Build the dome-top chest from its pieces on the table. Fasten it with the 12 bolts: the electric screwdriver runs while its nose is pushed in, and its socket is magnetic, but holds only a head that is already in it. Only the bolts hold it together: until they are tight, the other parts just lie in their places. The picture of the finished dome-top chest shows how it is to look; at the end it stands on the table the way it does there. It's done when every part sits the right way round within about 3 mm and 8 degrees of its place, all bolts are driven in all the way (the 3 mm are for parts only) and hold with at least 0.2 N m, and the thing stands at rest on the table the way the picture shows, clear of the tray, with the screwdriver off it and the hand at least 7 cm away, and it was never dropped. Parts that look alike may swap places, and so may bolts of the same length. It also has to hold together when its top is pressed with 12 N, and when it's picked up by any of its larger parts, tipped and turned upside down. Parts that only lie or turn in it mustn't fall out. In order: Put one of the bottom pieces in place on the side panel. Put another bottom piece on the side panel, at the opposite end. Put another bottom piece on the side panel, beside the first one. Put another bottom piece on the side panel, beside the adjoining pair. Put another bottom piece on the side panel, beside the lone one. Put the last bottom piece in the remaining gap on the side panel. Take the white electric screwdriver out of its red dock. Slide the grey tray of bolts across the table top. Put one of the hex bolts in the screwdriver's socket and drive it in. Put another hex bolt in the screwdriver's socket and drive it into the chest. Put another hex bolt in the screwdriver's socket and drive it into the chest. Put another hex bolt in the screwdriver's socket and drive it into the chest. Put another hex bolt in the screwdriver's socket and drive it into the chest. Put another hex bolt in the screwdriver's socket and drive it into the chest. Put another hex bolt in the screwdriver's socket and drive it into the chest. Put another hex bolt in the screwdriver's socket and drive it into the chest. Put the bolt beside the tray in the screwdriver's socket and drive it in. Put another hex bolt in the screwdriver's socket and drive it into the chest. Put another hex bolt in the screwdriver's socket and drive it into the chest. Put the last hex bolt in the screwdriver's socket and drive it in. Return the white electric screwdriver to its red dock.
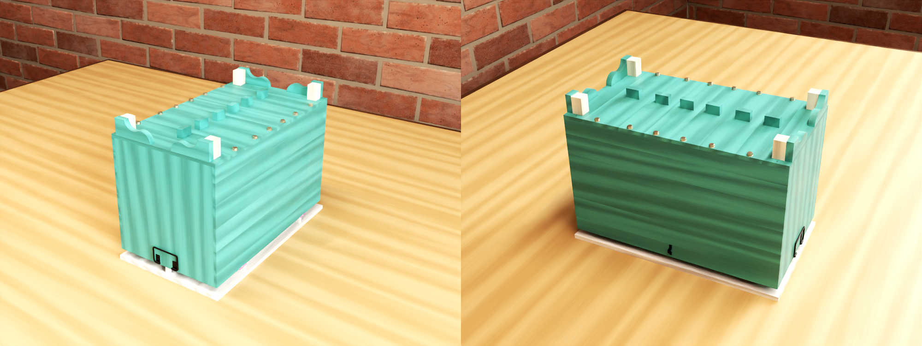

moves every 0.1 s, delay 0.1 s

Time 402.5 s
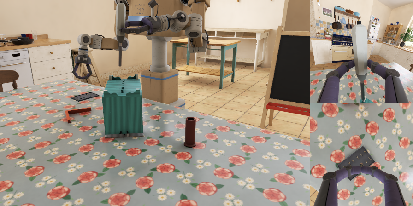C519 R388589623486596476402483487000t500493630i500506630e440547685 L466511491412509454453474585023t500520645i500481646e547533565

R514462468488500506500 L473481523511497502500
R514463466488500506500 L472483524512497502500
R515464465487500506500 L471484524512497502500
R515466464487501506500 L472487525511497501500
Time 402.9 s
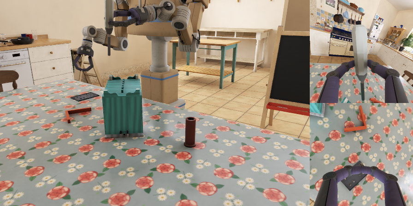C519 R393576611480590462404474491000t500493630i500506630e439547685 L456505499413514452451461578023t500520645i500481646e539533567

R515467463488500506500 L472488526511497501500
R513470464488500505500 L472491526511497501500
R513469463488500505500 L472492526511497502500
R514468462488500505500 L473494527511497502500
